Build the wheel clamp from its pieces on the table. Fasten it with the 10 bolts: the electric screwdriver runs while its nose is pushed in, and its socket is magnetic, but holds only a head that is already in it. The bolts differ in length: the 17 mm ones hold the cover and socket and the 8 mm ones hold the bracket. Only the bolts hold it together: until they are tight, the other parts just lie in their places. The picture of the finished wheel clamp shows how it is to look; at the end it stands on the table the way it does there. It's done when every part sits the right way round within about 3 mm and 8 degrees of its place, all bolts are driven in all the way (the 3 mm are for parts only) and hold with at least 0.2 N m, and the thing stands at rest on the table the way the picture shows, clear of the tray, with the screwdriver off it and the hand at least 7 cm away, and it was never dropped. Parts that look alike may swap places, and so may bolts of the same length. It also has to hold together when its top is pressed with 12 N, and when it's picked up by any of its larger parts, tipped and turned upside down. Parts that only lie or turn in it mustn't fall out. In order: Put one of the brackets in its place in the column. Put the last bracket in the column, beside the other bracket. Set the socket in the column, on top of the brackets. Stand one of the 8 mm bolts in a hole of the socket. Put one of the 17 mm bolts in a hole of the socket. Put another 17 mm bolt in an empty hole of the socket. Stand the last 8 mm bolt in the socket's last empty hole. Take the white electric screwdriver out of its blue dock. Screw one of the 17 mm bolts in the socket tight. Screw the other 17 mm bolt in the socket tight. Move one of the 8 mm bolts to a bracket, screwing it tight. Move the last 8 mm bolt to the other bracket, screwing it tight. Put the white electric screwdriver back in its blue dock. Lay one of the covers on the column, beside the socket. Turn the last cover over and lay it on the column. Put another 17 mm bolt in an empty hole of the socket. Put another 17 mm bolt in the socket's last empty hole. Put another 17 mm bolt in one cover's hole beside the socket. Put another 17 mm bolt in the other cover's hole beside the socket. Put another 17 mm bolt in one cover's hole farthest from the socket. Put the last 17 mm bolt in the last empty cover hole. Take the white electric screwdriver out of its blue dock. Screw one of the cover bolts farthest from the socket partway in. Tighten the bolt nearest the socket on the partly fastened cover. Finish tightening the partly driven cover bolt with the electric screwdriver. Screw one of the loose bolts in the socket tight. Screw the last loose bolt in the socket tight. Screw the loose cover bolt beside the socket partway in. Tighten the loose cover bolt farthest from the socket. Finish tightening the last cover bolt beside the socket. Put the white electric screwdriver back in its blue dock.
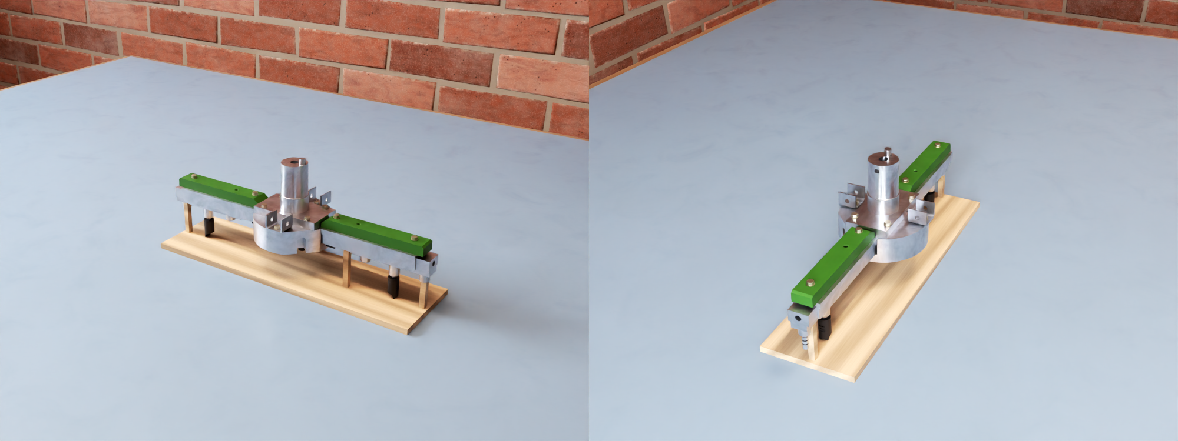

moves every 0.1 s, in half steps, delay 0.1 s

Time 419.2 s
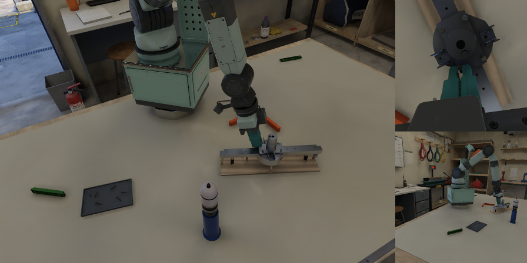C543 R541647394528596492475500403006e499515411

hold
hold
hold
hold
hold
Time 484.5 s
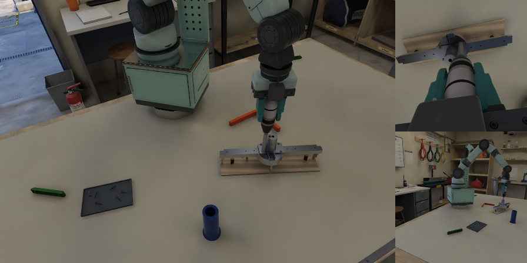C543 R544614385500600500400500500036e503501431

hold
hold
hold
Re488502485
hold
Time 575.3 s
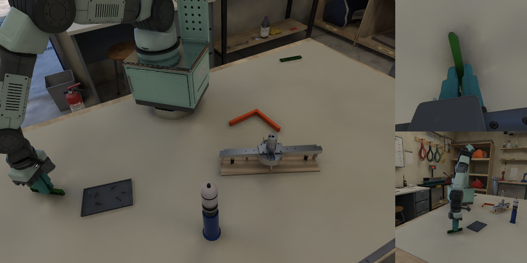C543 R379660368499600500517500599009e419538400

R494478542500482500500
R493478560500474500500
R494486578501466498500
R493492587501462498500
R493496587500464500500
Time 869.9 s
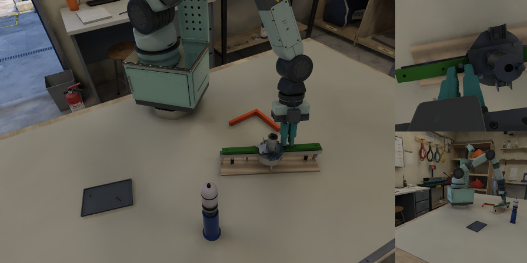C543 R563646392501596471400501500011e524521428

R501480503
R501468503
R499456502
R499442502
R494438498502502501500e459462497
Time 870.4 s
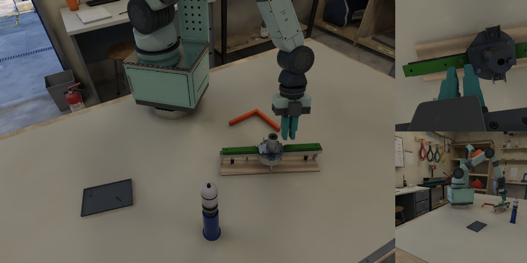C543 R563639392501596471400501500011e520516429

R487440491504508501500
R473454482510514499500
R458470472516522498500
R443482459519530496500
R432494454523536494500
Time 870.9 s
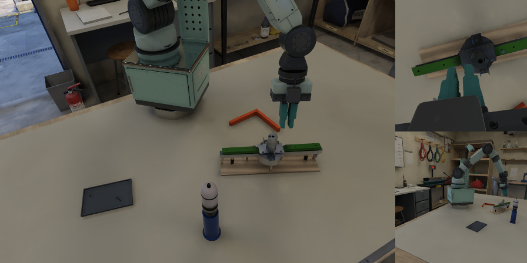C543 R557625389498597477401501510011e508508425

R423498453524540492500
R421498456526540491500
R415500458527542489500
R412502458526542486500
R413502461523542484500
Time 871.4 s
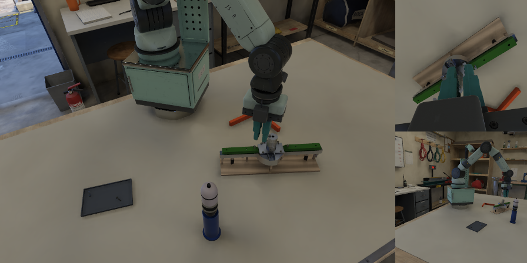C543 R537624376502600501411501546011e489509412

R415498465521542483500
R415496469519540482500e400512476
R409498468519542479500
R409500470517542478500
R413500475514540478500
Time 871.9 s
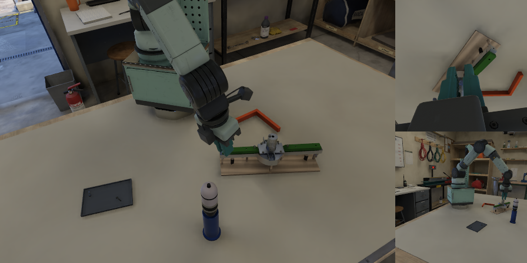C543 R512624366522596516437502577011e462513404

R407500476514542476500
R410502480512542475500
R411502486510540475500
R409502489508540474500
R406502493505542472500e383530542
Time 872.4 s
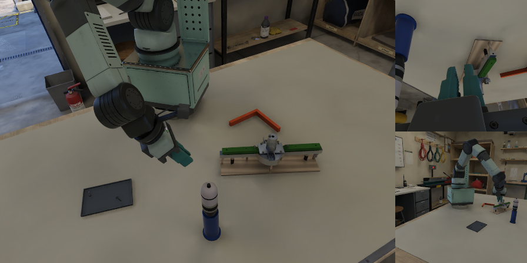C543 R488624360549586513471501596011e434517406

R408502496502542472500
R407506498501542474500
R411514500499540473500
R412528501496540473500
R421538503495538475500
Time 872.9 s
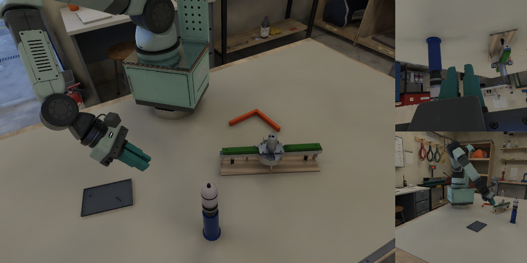C543 R462626359571570491512501599011e404527419

R426546506494536477500
R427554509493534478500e417596574
R428564510491534482500
R433568510490530483500
R442568511491526484500
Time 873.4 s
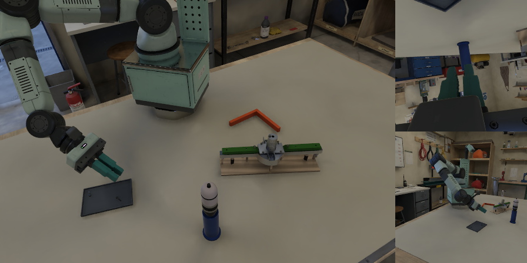C543 R441639360576552462544501590011e380551438

R457562510493522488500
R472554505496514492500
R482544502498508496500
R490530501498506499500
R496520502
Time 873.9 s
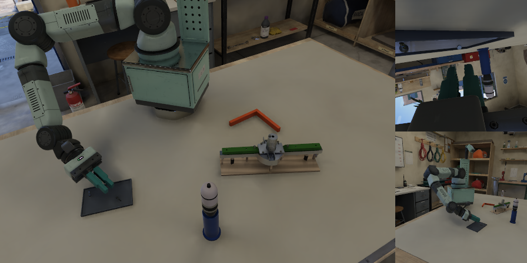C543 R430655362573541446559501581011e374572449

R500510500
hold
hold
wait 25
R502500501
R506500499
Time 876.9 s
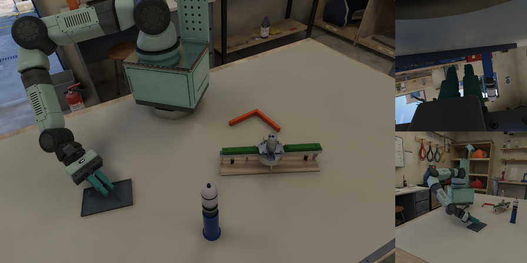C543 R430658362572541445560501580011e374575450

R509502497
R511502495
R511500495
R509500494
R509502494
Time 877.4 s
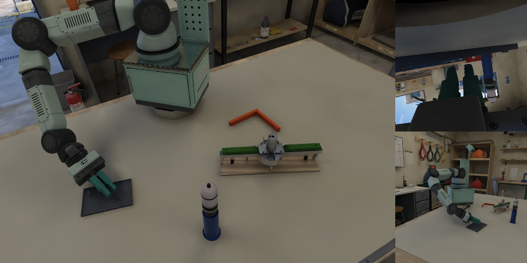C543 R432658361572541445560501580011e374576449

R508502496
R509502497
R509502497
R508502496
R505504496
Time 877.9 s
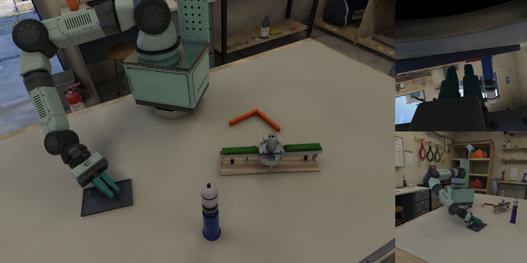C543 R435659360572541445560501580011e375577448

R501506498
R500508500
R500508500
R500506500
R500504500
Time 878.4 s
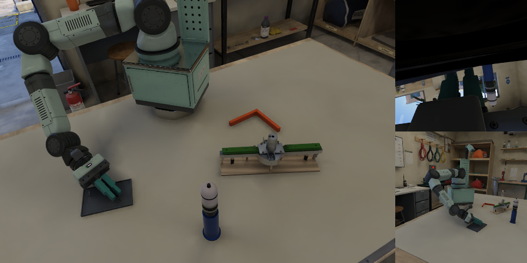C543 R435660360572541445560501580011e375579447

R500504500
R500504500
hold
R500502500
R500502500
R500504500
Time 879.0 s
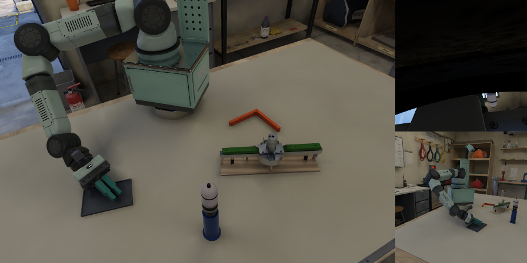C543 R435661360572541445560501580011e375579447

hold
R500500500
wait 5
R500500500500500500489
hold
hold
hold
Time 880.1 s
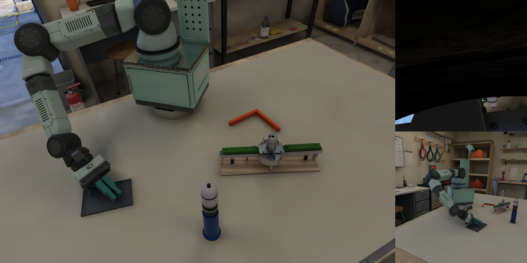C543 R435661359572541445560501580006e375580447

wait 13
R500494500
R502488501500498500500
R509482504502494504500
R521478504504488508500
R534474506508478513500
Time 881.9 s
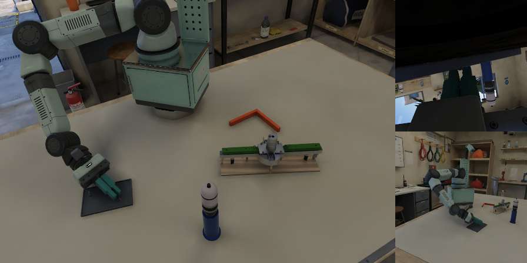C543 R436659360573542446559501581006e375577446

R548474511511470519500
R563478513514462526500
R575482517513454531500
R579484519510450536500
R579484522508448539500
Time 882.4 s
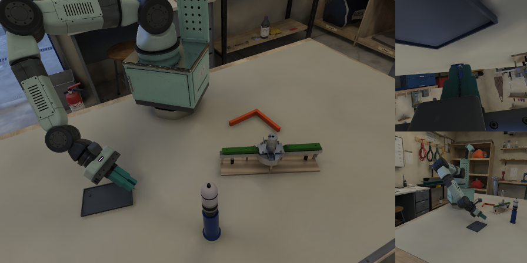C543 R451653363575561474531502595006e387553425

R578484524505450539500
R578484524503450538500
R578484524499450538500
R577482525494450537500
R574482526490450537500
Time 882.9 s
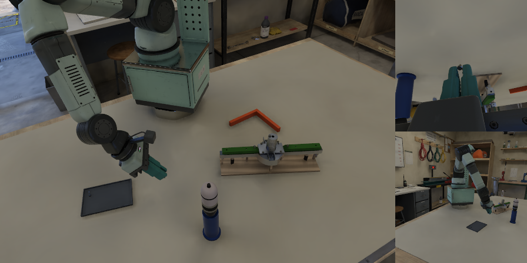C543 R472648370551585507483502599007e422529404

R576484530487448537500
R577486532484448535500
R573486532480450533500
R571484533477450530500
R570484532474452528500
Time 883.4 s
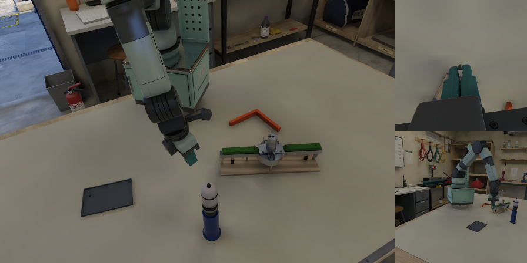C543 R493644378515598510438502579006e464514403

R569486534472452524500
R566486535471452522500e634478580
R560490533473456518500
R554494531474460514500
R542500523479468510500
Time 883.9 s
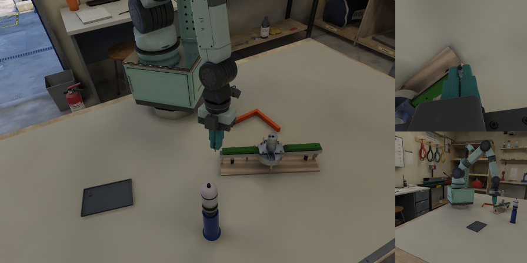C543 R511640387495599486410501544006e502506423

R532506517486478507500
R518512512489486505500
R508514506
R502512501
R502510501
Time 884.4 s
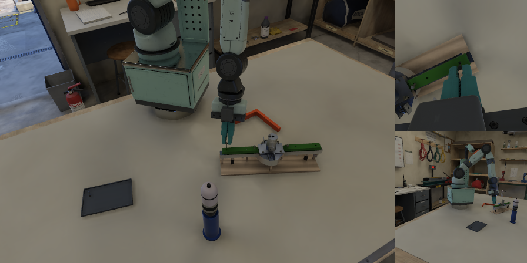C543 R518642392493596472403500526006e521510438

hold
hold
hold
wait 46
R498500499
R499500497
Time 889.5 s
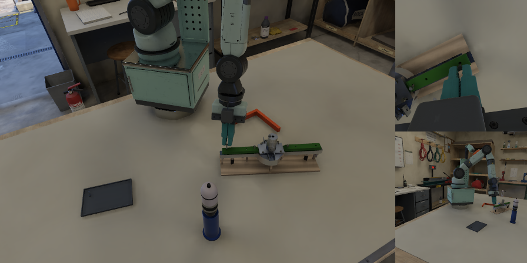C543 R518644392493596472403500526006e521511438

R501500496
R499500497
hold
R501502498
R501502498
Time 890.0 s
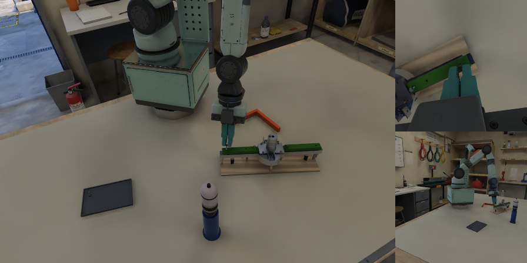C543 R518644391493596472403500526006e521511437

R500502500
R499502502
R499504502
hold
R500502500
